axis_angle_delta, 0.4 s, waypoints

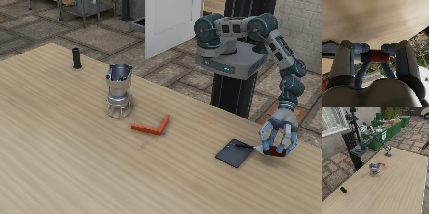R 541 498 63, 76 18 -63, 48 51 72, 49, tips 0 -34 156, 33 0 156, 0 35 156, -33 0 156. Base. Camera 1611 740 888, -68 -49 -54, -60 80 3

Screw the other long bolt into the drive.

position: 0.0 0.9 0.8; rotation: 0.99 -0.10 -0.05 0.1; gripper: 3.4; thumb: 0.0 2.4 -1.1; index: -3.4 -1.1 -1.8; middle: -0.3 -3.2 -1.6; ring: 3.9 -1.1 -2.3
base: 0.0 0.0 0.0
